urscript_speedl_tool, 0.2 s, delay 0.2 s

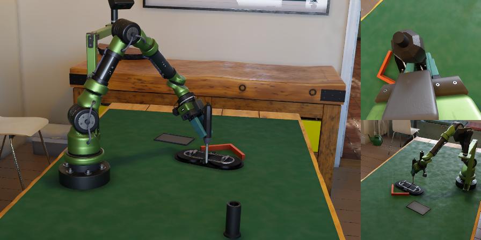R 106 564 1742, 50 77 -40, -63 1 -78, 28. Camera 1449, 1 29 96, 100 -3 0

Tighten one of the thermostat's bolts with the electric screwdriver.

speedl(in_tool([-0.005, 0.002, 0.011, 0.00, 0.00, 0.00]), a=5)
rq_move(255)
